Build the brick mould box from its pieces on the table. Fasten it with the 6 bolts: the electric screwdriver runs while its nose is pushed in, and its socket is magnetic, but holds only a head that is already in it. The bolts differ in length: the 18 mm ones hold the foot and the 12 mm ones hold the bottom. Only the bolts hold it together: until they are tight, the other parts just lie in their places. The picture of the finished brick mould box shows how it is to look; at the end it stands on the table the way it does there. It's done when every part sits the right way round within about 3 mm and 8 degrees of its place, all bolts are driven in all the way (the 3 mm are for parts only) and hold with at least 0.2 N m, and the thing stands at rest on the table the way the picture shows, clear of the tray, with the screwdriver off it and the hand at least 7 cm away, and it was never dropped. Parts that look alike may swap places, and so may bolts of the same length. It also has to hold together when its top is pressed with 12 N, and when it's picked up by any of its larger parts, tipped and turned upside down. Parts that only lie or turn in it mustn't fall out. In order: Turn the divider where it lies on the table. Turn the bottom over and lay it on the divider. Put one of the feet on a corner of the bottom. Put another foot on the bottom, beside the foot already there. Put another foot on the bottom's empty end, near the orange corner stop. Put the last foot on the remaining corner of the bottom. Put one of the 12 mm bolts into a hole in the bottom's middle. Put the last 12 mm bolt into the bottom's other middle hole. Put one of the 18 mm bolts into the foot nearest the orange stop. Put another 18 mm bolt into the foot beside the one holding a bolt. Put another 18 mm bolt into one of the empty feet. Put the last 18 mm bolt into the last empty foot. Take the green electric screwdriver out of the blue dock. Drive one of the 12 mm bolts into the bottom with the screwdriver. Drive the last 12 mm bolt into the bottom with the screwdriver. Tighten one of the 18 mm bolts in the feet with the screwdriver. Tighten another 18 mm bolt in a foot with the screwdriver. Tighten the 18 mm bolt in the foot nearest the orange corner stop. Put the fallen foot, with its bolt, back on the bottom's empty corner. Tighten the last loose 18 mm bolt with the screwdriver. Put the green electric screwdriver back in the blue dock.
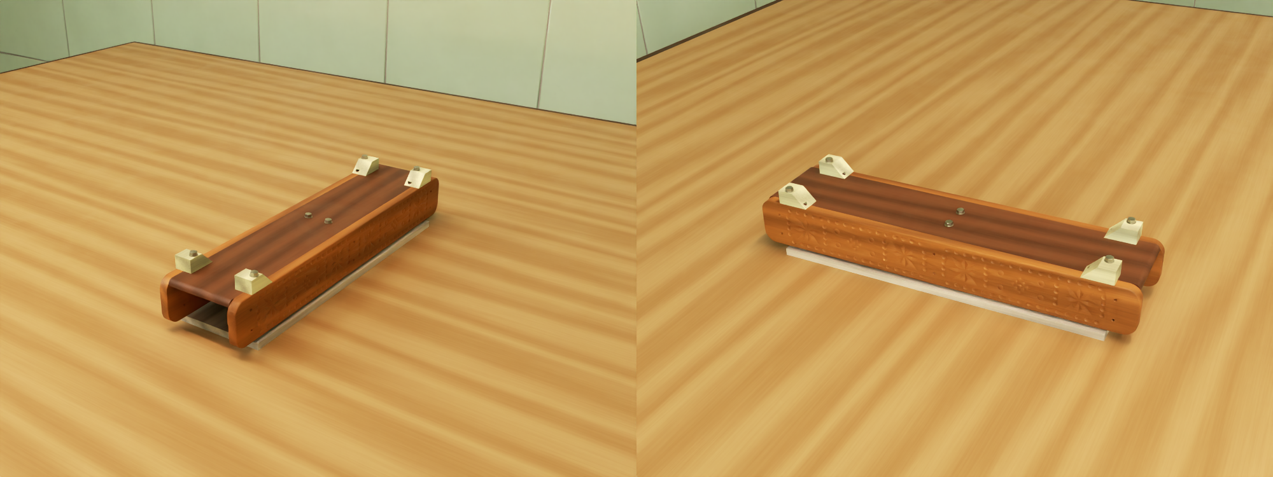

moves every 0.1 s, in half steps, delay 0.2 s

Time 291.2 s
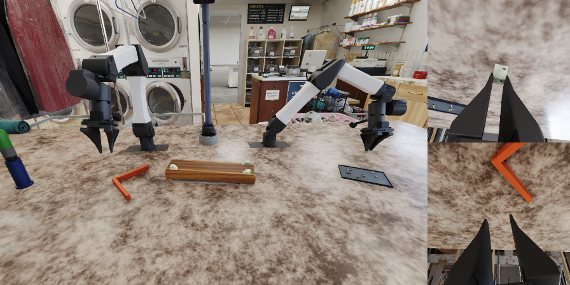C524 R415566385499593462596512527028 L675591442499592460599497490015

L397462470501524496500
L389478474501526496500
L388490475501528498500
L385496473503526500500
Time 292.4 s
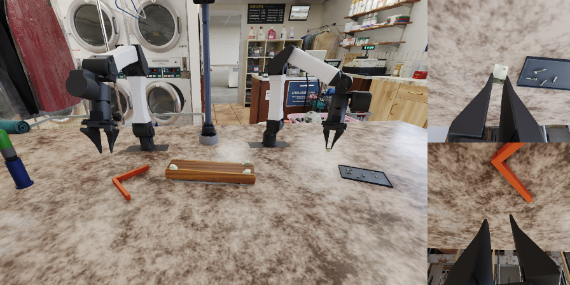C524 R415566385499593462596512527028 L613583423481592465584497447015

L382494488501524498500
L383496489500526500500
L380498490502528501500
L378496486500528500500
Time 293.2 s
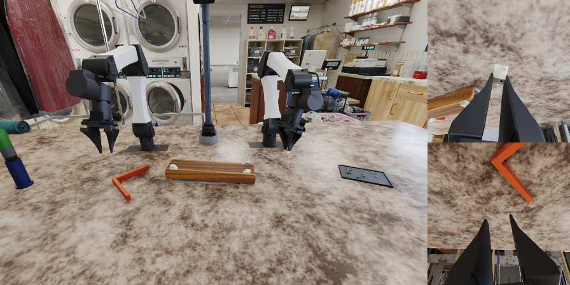C524 R415566385499593462596512527028 L567581416469591474559497419015

L382490469500526500500
L381488471499524502500
L379488474499524502500
L380488480499522502500
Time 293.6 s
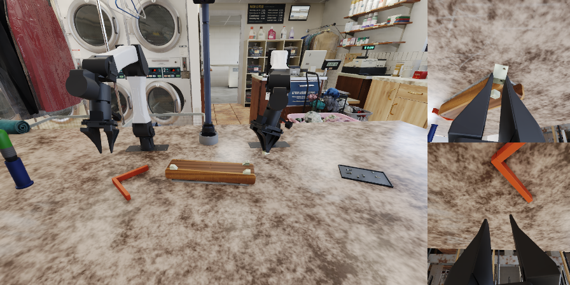C524 R415566385499593462596512527028 L548580412465592482545499411015

L379488484499522502500
L378486490499520502500
L380488497500520500500
L378488500500520500500
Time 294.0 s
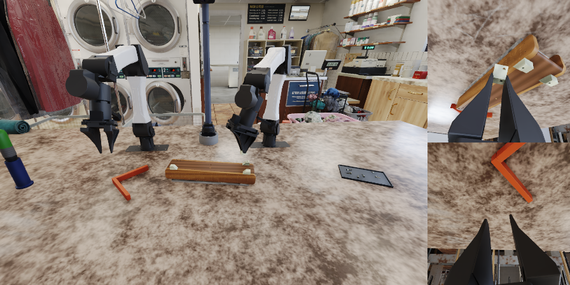C524 R415566385499593462596512527028 L526578410461591488531500405015

L378488500500522500500
L376488496500524500500
L379492491500524500500
L380498490501524498500
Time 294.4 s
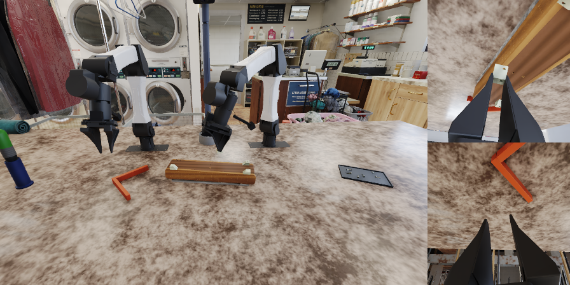C524 R415566385499593462596512527028 L500575409459591494515500401015

L385504490501524498500
L397512497501524498500
L414522504501522498500
L434528507501518498500
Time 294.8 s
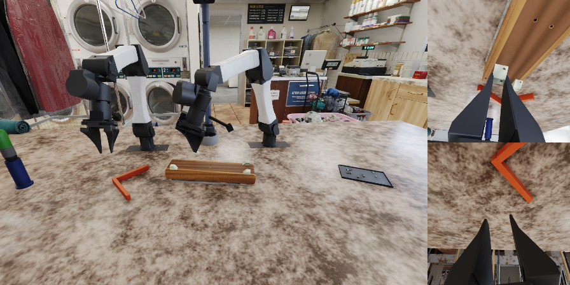C524 R415566385499593462596512527028 L479574406458591499501499400015

L447526507502514501500
L462522505502510501500
L473520508502508501500
L482520509503506500500
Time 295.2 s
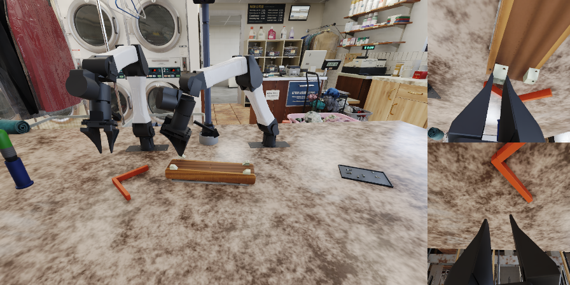C524 R415566385499593462596512527028 L469578407458591502493499400015

L489520509503506500500
L491516506503506500500
hold
hold
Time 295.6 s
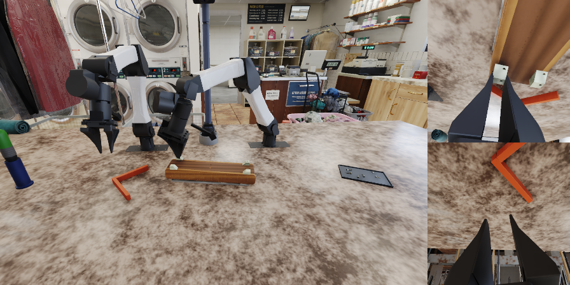C524 R415566385499593462596512527028 L468580408458591504491500400015

hold
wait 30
L491510509504502498500
L488512514508500499500
L488510514509498497500
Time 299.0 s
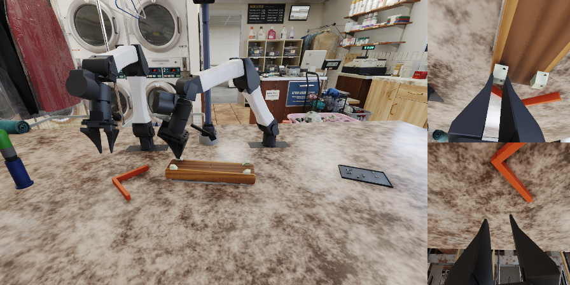C524 R415566385499593462596512527028 L467581408459591505490501400015

L493508510
L494508508504500501500
L495512507
L497514508
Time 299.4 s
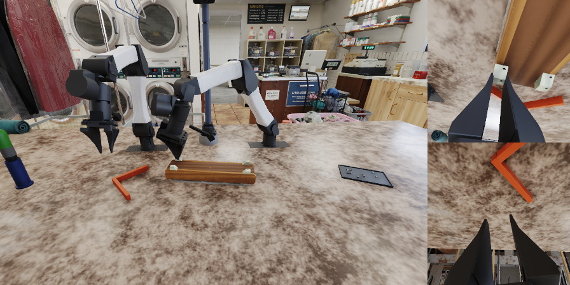C524 R415566385499593462596512527028 L466582409459591507491504400015

L500516507
L503520507502500497500
L504524508
L504524508503500495500
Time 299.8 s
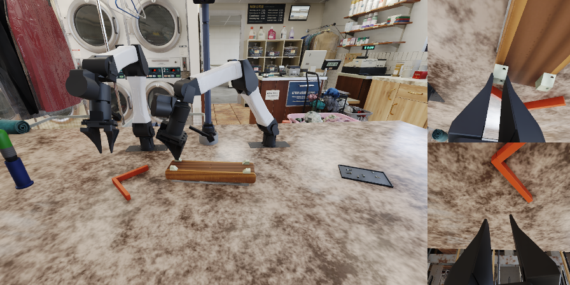C524 R415566385499593462596512527028 L466583409459591507491504400015

L504526508
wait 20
L505522506
L504510505502500497500
L502498504
L504498498
L505502493
L502510494503502500500
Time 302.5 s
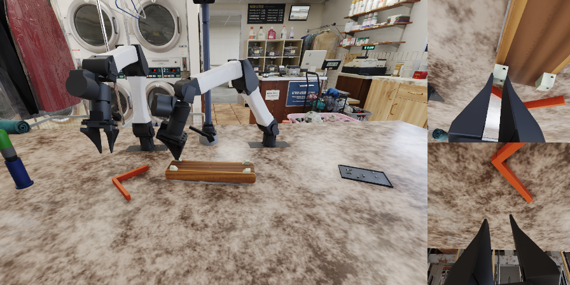C524 R415566385499593462596512527028 L466582409459591507491504400015

L502514494
L501516496
L502520497
L504526498502500497500
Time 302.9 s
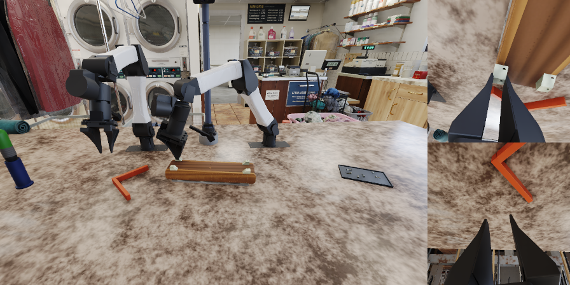C524 R415566385499593462596512527028 L467582409459591508491505401015

L507530500
L506528502503500495500
hold
hold
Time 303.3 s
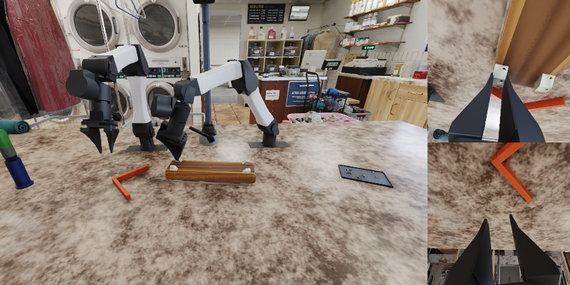C524 R415566385499593462596512527028 L466583409459591508491504401015

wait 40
L506524502503500495515
L503518502502500497513
L500512503501500498500
L500502500
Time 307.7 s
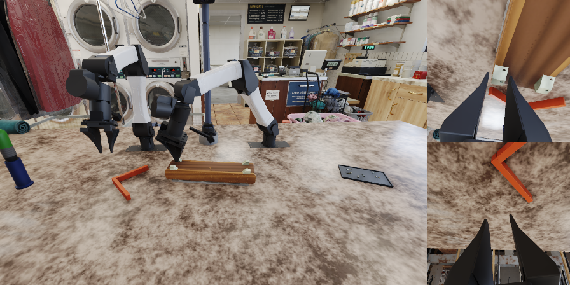C524 R415566385499593462596512527028 L466583409459591508491504401030

L501494498
L502484497
L503470495500498500500
L515444489496490502500
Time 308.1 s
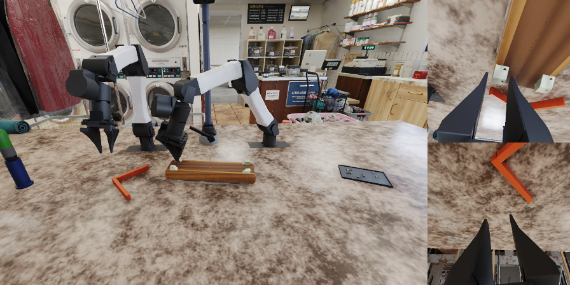C524 R415566385499593462596512527028 L467582409459591508491505401028

L538428480493478503500
L569430470489462505500
L594446466488452504503
L610470472489446502500
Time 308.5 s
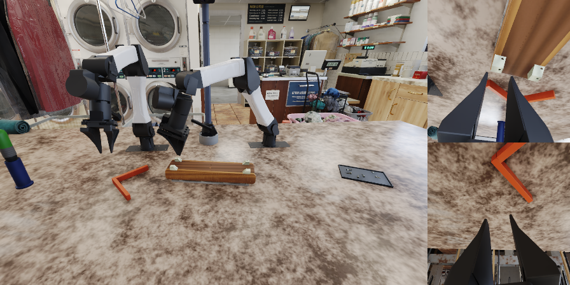C524 R415566385499593462596512527028 L473573406458591501503502400028

L611490477489446502495
L614506484491446503500
L616512488491448503500
L622512490491446503500
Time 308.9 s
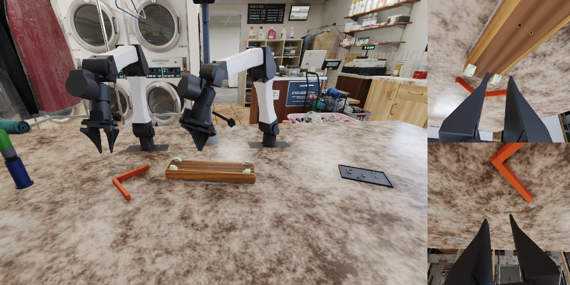C524 R415566385499593462596512527028 L493571401461590481536496407026

L625508489489446502500
L622508485488446504500
L621510484489446505496
L624512486491446503500
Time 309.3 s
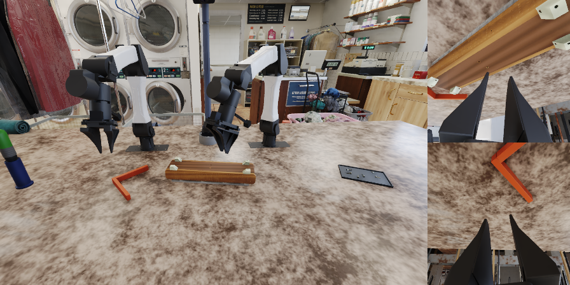C524 R415566385499593462596512527028 L516573399470588463565491425026

L626510490489444502500
L628510492489444502500
L629510493489442502500
L628510492489442502500
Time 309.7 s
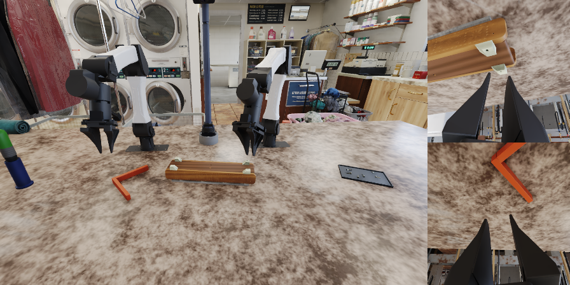C524 R415566385499593462596512527028 L536575397482585451585488449022

L625510492488442504497
L625514492488442504500
L623518491489442502500
L622522490490442500500
